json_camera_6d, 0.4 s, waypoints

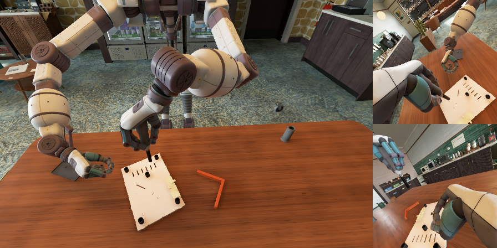R -306 179 706, 83 19 52, 36 54 -76, 0, tips 25 51 133, 28 67 135, 9 56 79. L -129 57 532, 8 75 66, 95 -26 19, 17, tips 23 -38 152, 34 -81 154, 8 -70 152. Base. Camera 1487, -2 -73 -68
{"right": {"position": [-0.306, 0.179, 0.706], "rotation": [0.429, -0.819, -0.382, 0.356, 0.542, -0.761], "gripper": 0.000, "thumb": [0.025, 0.051, 0.133], "index": [0.028, 0.067, 0.135], "middle": [0.009, 0.056, 0.079]}, "left": {"position": [-0.129, 0.057, 0.532], "rotation": [-0.307, -0.608, 0.732, 0.949, -0.257, 0.185], "gripper": 0.017, "thumb": [0.023, -0.038, 0.152], "index": [0.034, -0.081, 0.154], "middle": [0.008, -0.070, 0.152]}, "base": [0.000, 0.000, 0.000]}

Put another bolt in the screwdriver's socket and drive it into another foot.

{"right": {"position": [-0.261, 0.177, 0.697], "rotation": [0.245, -0.801, -0.546, 0.165, 0.589, -0.791], "gripper": 0.000, "thumb": [0.026, 0.058, 0.129], "index": [0.029, 0.060, 0.131], "middle": [0.009, 0.055, 0.080]}, "left": {"position": [-0.129, 0.056, 0.531], "rotation": [-0.308, -0.608, 0.732, 0.949, -0.257, 0.185], "gripper": 0.002, "thumb": [0.026, -0.068, 0.141], "index": [0.030, -0.060, 0.146], "middle": [0.008, -0.063, 0.148]}, "base": [0.000, 0.000, 0.001]}
